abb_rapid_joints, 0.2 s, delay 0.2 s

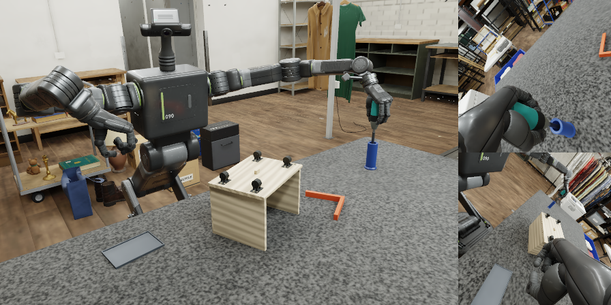R joints 121 61 -102 71 -45 95 105, 481 -366 283, 0 0 -100, 0 100 0, 2, tips 18 35 106, 18 60 108, 6 43 74, -10 40 66, -21 39 59. L joints 113 68 -106 48 112 -62 -34, 557 617 203, -1 4 -100, -99 17 1, 28, tips 15 -21 124, 24 -63 125, 7 -63 125, -11 -43 56, -22 -42 51. Torso joints 225. Base. Camera 1333 -606 600, -77 52 -35, 57 82 -4
T_ROB_R: MoveAbsJ [120.6,61.1,-102.2,71.0,-45.4,94.8,105.0], vmax, fine, tool0;
T_ROB_R: g_MoveTo 1.6;
T_ROB_R: Set_thumb [17.8,34.7,106.5];
T_ROB_R: Set_index [18.2,59.6,108.0];
T_ROB_R: Set_middle [6.3,43.1,74.3];
T_ROB_R: Set_ring [-10.1,40.1,66.0];
T_ROB_R: Set_little [-21.5,39.4,59.2];
T_ROB_L: MoveAbsJ [112.9,67.5,-105.5,48.3,111.9,-61.8,-34.4], vmax, fine, tool0;
T_ROB_L: g_MoveTo 27.5;
T_ROB_L: Set_thumb [15.2,-20.6,123.8];
T_ROB_L: Set_index [23.8,-63.2,125.0];
T_ROB_L: Set_middle [6.6,-63.0,125.2];
T_ROB_L: Set_ring [-10.7,-42.9,56.0];
T_ROB_L: Set_little [-22.1,-41.6,50.5];
Set_torso [225.2];
Set_base [0.0,0.0,0.0];

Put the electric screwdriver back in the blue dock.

T_ROB_R: MoveAbsJ [120.7,61.1,-102.1,71.0,-45.4,94.8,105.1], vmax, fine, tool0;
T_ROB_R: Set_thumb [17.9,34.8,106.4];
T_ROB_R: Set_index [18.2,59.4,107.9];
T_ROB_R: Set_middle [6.3,43.3,74.2];
T_ROB_R: Set_ring [-10.1,40.1,65.8];
T_ROB_R: Set_little [-21.3,39.4,59.0];
T_ROB_L: MoveAbsJ [109.5,68.2,-109.1,49.5,116.3,-55.9,-36.3], vmax, fine, tool0;
T_ROB_L: g_MoveTo 12.6;
T_ROB_L: Set_thumb [16.6,-45.6,116.8];
T_ROB_L: Set_index [21.7,-50.2,120.3];
T_ROB_L: Set_middle [6.3,-53.0,121.1];
T_ROB_L: Set_ring [-10.3,-43.1,56.1];
T_ROB_L: Set_little [-21.6,-41.5,51.0];
Set_base [0.0,0.1,0.0];
